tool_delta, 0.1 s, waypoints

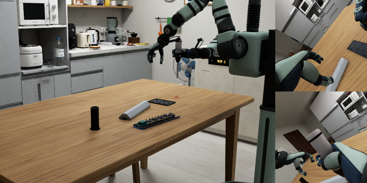R 212 235 2024, -64 -1 -77, -77 1 64, 0, tips 13 40 101, 18 43 103, 4 31 98, -10 37 99. L 105 277 1937, 0 100 -1, 77 0 -64, 55, tips 13 -6 104, 20 -73 105, 6 -73 105, -9 -34 55. Base. Camera 1326, 0 23 97, 100 -1 0

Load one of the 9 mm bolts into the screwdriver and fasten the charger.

R500501502500500499500t506523487i498476484m500496497r501497500 L498499501500501501499t500500500i500500500m500500500r500500499 B497466501
